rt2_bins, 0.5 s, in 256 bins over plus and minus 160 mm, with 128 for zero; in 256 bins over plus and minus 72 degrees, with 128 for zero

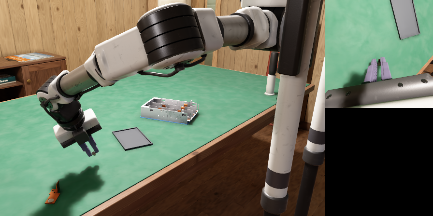R 586 303 810, 10 -44 -89, -42 -83 37, 11. Base. Camera -82 730 1224, 63 -69 -35, -74 -68 0

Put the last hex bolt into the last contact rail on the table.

0 128 128 128 128 128 128 255 128 147 128
